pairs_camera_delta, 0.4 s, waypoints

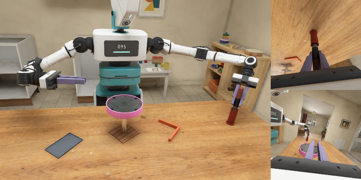R -239 -43 857, 100 4 3, 1 35 -94, 15. L 572 76 1068, -39 91 -12, 81 28 -51, 27. Base. Camera 655, 4 -90 -44

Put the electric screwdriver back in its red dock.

R: position x=+0 y=-1 z=+0 rotation rx=+0.3 ry=+0.0 rz=+0.0 | L: position x=+0 y=+7 z=+4 rotation rx=+0.6 ry=+0.1 rz=-0.2 grip=-8 | base forward=+0 left=+0 turn_left=+0.0
